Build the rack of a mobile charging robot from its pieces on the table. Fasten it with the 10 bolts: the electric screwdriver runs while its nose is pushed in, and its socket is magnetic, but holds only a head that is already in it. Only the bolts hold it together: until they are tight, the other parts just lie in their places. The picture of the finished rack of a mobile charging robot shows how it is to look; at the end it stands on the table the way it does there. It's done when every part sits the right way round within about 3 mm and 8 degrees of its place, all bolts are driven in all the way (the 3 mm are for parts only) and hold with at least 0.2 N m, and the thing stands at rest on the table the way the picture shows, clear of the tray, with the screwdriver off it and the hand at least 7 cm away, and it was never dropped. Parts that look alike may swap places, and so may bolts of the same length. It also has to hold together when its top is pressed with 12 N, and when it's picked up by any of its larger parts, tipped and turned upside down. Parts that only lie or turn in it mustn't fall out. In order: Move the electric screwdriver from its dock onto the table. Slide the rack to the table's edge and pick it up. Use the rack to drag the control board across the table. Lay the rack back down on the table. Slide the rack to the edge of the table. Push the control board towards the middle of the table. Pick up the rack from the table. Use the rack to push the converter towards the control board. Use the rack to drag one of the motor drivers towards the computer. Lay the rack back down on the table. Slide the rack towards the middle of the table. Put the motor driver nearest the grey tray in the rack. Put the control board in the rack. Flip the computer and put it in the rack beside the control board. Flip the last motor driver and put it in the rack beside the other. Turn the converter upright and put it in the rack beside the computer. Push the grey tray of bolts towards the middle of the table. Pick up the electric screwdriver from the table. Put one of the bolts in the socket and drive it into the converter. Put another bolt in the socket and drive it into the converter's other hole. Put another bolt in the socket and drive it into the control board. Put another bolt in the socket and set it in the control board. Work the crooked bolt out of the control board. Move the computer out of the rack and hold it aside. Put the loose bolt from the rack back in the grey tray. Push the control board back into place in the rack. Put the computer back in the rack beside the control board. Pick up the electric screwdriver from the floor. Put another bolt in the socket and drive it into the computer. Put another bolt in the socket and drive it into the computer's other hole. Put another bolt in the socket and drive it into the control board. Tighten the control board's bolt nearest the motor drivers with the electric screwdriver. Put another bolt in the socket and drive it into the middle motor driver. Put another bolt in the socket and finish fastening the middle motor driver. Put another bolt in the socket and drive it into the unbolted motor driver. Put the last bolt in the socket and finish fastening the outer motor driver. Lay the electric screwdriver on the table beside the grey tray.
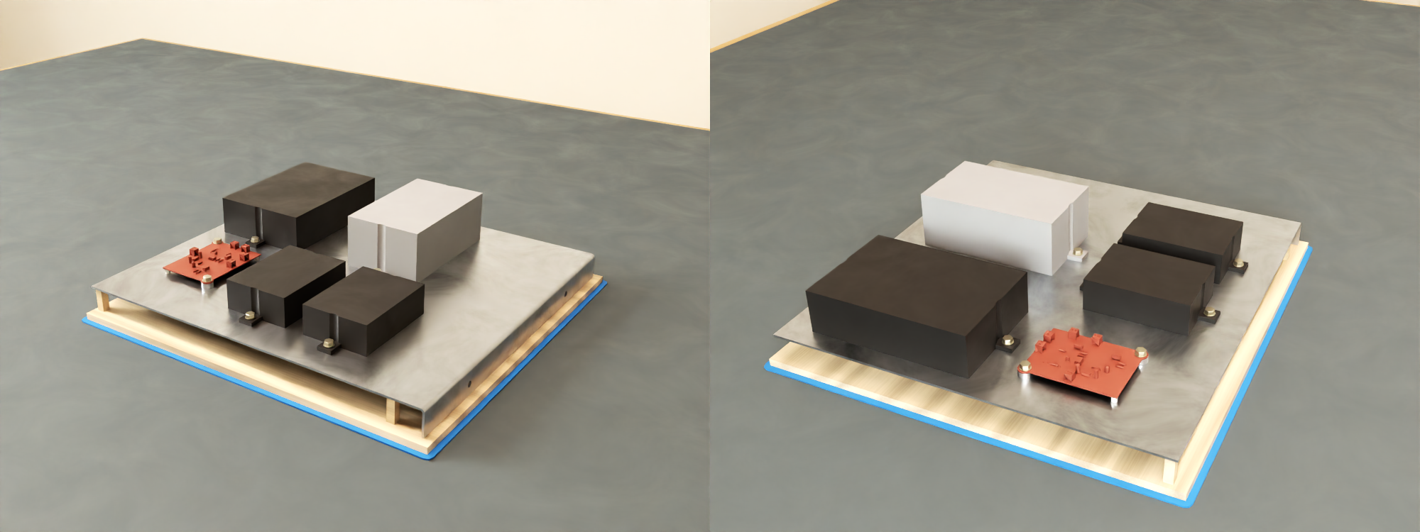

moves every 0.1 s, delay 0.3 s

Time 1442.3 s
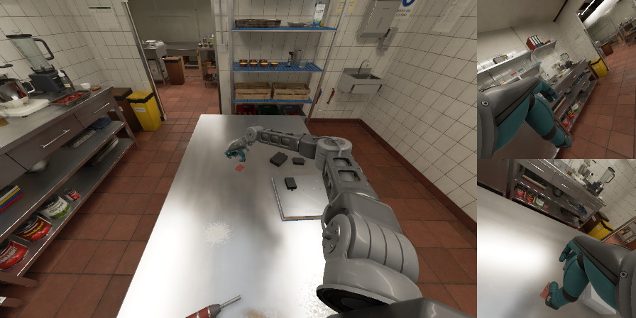C542 R501659421502600497409503542030t516516607i516578607m506544575r490540566e581588349 L385598217465587535562550439082t515502624i524405625m507405625r490460566e452628128 E434542

R504529506
R501518501
hold
hold
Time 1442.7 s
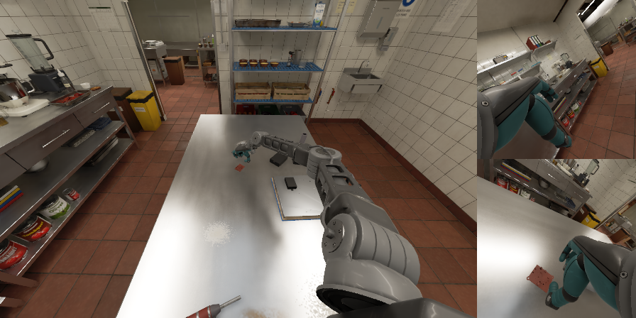C542 R509671432499600500415499552030t516516607i516578607m506544575r490540566e576598348 L385598217465587535562550439082t515502624i524405625m507405625r490460566e452628128 E434542

hold
hold
hold
hold
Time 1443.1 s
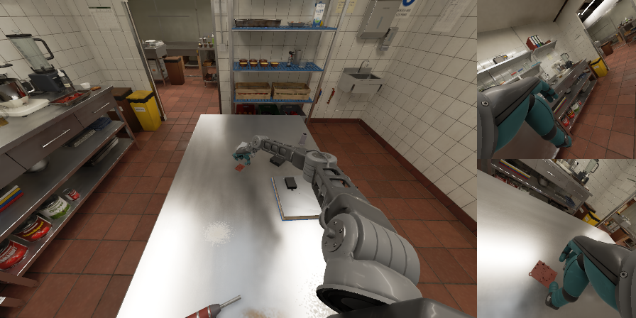C542 R509675432499600501415499553030t516516607i516578607m506544575r490540566e575601348 L385598217465587535562550439082t515502624i524405625m507405625r490460566e452628128 E434542

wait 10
R500501500
R500508501
R500515501
R500518500
R500516500
R500514501
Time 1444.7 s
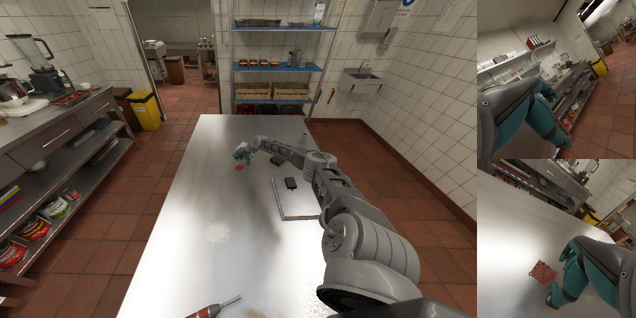C542 R509676433499600501415499553030t516516607i516578607m506544575r490540566e574601348 L385598217465587535562550439082t515502624i524405625m507405625r490460566e452628128 E434542

R499511501
R499507500
hold
hold
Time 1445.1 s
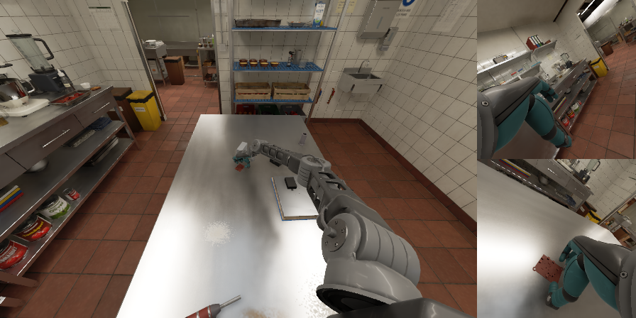C542 R509683433499600500415499553030t516516607i516578607m506544575r490540566e570606347 L385598217465587535562550439082t515502624i524405625m507405625r490460566e452628128 E434542

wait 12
Rt500502499i500499500
R500502500t500503500i500498500m500500499r500500499
R500504500t500504499i500496499m500500497r500500497
R500505500t501500500i500499500m500500499r501500500
R499506499t500499500m500500501r500500501
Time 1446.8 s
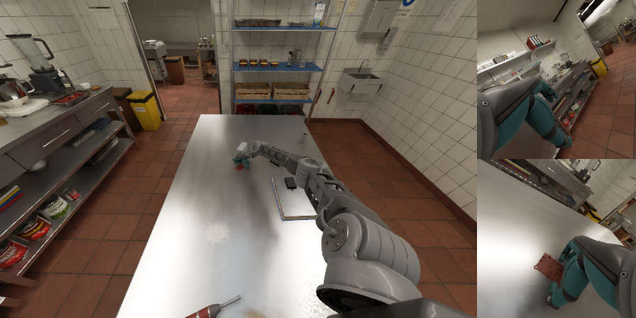C542 R509685433499600501415499553030t516516607i516578607m506544575r490540566e569607347 L385598217465587535562550439082t515502624i524405625m507405625r490460566e452628128 E434542

hold
Rt499499500
R500506498t499500500
Rt499500500
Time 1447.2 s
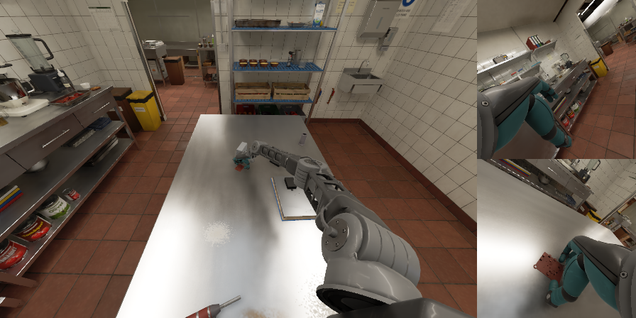C542 R509685433499600501415499553027t517518606i516576607m506544573r490540566e568608346 L385598217465587535562550439082t515502624i524405625m507405625r490460566e452628128 E434542

hold
Rt498500500
Ri500501500e496508496
hold
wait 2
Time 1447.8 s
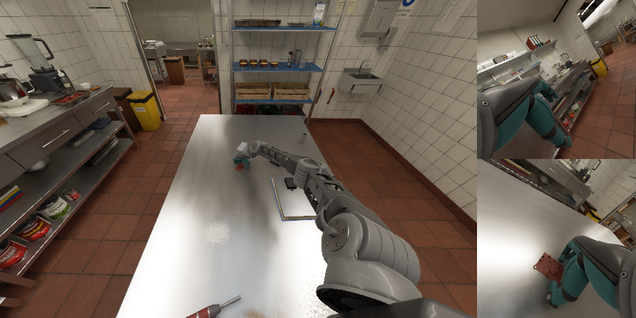C542 R509685433499600500415499553028t517517606i516576607m506544574r490540566e568608346 L385598217465587535562550439082t515502624i524405625m507405625r490460566e452628128 E434542

hold
Rt499501500i500498500
R500505499t500502500m500500499
Rt500505499i500496499m500500497r500500497
Ri501496499
R499504498m500500497r500500497
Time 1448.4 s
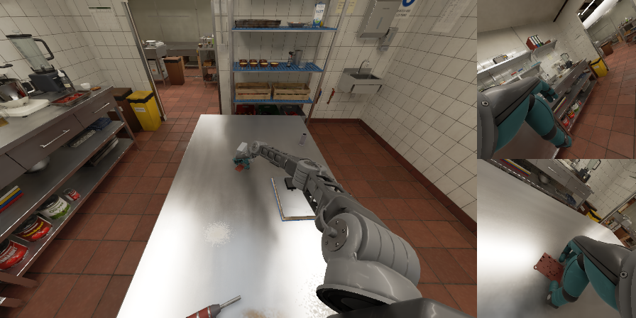C542 R509686433499600500415499553028t516517606i516577607m506544574r490540566e568609346 L385598217465587535562550439082t515502624i524405625m507405625r490460566e452628128 E434542

Rt500504500i500498500m500500497r500500497
R499504499i500498500m500500497
Rm500500497r500500497
R499505499t500504500m500500497r500501497
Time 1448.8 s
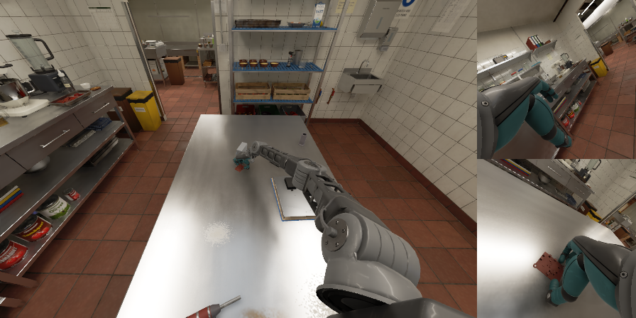C542 R509686433500600501415499553023t516520606i517573606m506544571r490540563e568609346 L385598217465587535562550439082t515502624i524405625m507405625r490460566e452628128 E434542

Ri500498500m500500497
Rm500500497r500501498
Rt500504500i500497500m500501498r500501499
Rr500501499
